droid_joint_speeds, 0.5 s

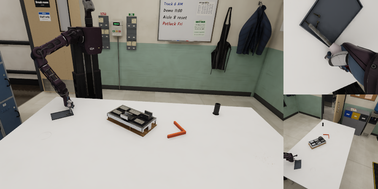R joints 41 71 -102 93 90 -31 118, 273 -295 17, 9 79 -60, -26 -57 -78, 0, tips 30 53 86, 17 29 60, 5 28 60, -7 24 56, -18 24 55. Torso joints 774. Base. Camera 1539 -703 671, -68 61 -41, 66 75 2

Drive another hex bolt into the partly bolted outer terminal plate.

[-0.08, 0.02, 0.05, -0.02, 0.22, 0.13, -0.20, 1.00, 0.000, 0.000, 0.000, 0.000, 0.000, 0.000, 0.000, 0.000, 0.000, -0.002, 0.000, -0.002, 0.000, 0.000, 0.000, 0.000, 0.000, 0.000, 0.000]
